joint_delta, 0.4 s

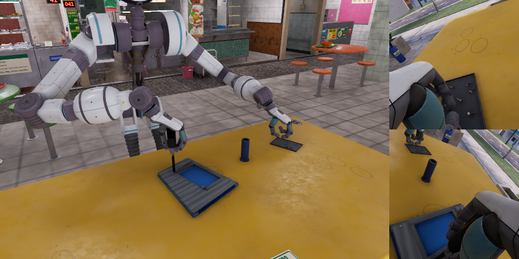R joints 65 44 -64 120 55 -64 13, 567 -27 919, -3 0 -100, 57 82 -2, 24, tips 19 31 153, 33 73 154, 7 77 154. L joints -3 50 13 107 25 -60 55, 530 614 790, 9 -7 -99, -76 -65 -2, 0, tips 24 -44 133, 27 -73 135, 9 -54 93. Torso joints 518. Base. Camera 1529 -368 1458, -83 38 -42, 43 90 -3

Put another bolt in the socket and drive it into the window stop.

R500497499503495496505485t502531490i498487495m500483492 L499500500500500500500500t500500500i500500500m500500500 B500500500
